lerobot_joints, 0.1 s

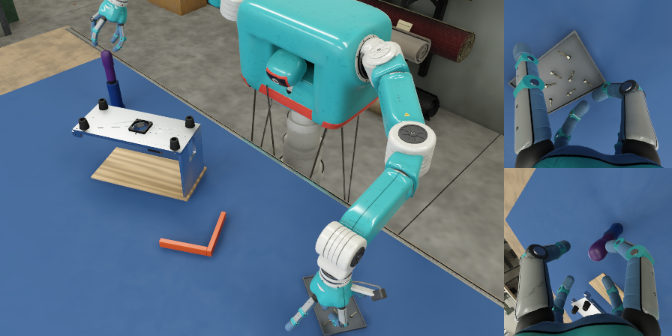R joints 88 106 -69 121 -92 80 109, 435 -464 245, 41 -19 -89, -26 91 -31, 70, tips 0 -42 123, 41 0 123, 0 42 123, -41 0 123. L joints 70 62 -67 46 -88 83 68, 567 535 43, 0 0 -100, 33 95 0, 10, tips 0 17 110, 90 0 114, 0 -7 110, -90 0 114. Torso joints 343. Base. Camera 1054 800 910, -53 -53 -66, -71 70 1
{"right_j1.pos": 87.6, "right_j2.pos": 105.6, "right_j3.pos": -69.3, "right_j4.pos": 120.8, "right_j5.pos": -92.2, "right_j6.pos": 79.8, "right_j7.pos": 109.0, "right_grip.pos": 55, "right_thumb_x.pos": 0.0, "right_thumb_y.pos": -41.6, "right_thumb_z.pos": 123.0, "right_index_x.pos": 41.5, "right_index_y.pos": 0.0, "right_index_z.pos": 123.0, "right_middle_x.pos": 0.0, "right_middle_y.pos": 41.7, "right_middle_z.pos": 122.9, "right_ring_x.pos": -41.5, "right_ring_y.pos": 0.0, "right_ring_z.pos": 123.1, "left_j1.pos": 70.4, "left_j2.pos": 62.5, "left_j3.pos": -66.9, "left_j4.pos": 45.7, "left_j5.pos": -88.4, "left_j6.pos": 83.5, "left_j7.pos": 68.2, "left_grip.pos": 8, "left_thumb_x.pos": 0.0, "left_thumb_y.pos": 16.5, "left_thumb_z.pos": 110.3, "left_index_x.pos": 89.9, "left_index_y.pos": 0.0, "left_index_z.pos": 114.0, "left_middle_x.pos": 0.0, "left_middle_y.pos": -7.2, "left_middle_z.pos": 109.6, "left_ring_x.pos": -89.9, "left_ring_y.pos": 0.0, "left_ring_z.pos": 113.9, "t1.pos": 342.8, "forward.pos": 0.0, "left.pos": 0.0, "turn_left.pos": 0.0}

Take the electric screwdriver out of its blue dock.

{"right_j1.pos": 85.4, "right_j2.pos": 105.8, "right_j3.pos": -70.3, "right_j4.pos": 122.3, "right_j5.pos": -94.1, "right_j6.pos": 77.1, "right_j7.pos": 110.3, "right_grip.pos": 56, "right_thumb_x.pos": 0.0, "right_thumb_y.pos": -41.9, "right_thumb_z.pos": 123.1, "right_index_x.pos": 41.5, "right_index_y.pos": 0.0, "right_index_z.pos": 123.3, "right_middle_x.pos": 0.0, "right_middle_y.pos": 41.7, "right_middle_z.pos": 123.3, "right_ring_x.pos": -41.7, "right_ring_y.pos": 0.0, "right_ring_z.pos": 123.5, "left_j1.pos": 70.4, "left_j2.pos": 62.5, "left_j3.pos": -66.9, "left_j4.pos": 45.7, "left_j5.pos": -88.4, "left_j6.pos": 83.5, "left_j7.pos": 68.2, "left_grip.pos": 8, "left_thumb_x.pos": 0.0, "left_thumb_y.pos": 16.5, "left_thumb_z.pos": 110.3, "left_index_x.pos": 92.0, "left_index_y.pos": 0.0, "left_index_z.pos": 112.1, "left_middle_x.pos": 0.0, "left_middle_y.pos": -7.9, "left_middle_z.pos": 109.1, "left_ring_x.pos": -91.1, "left_ring_y.pos": 0.0, "left_ring_z.pos": 112.0, "t1.pos": 342.7, "forward.pos": 0.0, "left.pos": 0.0, "turn_left.pos": 0.0}
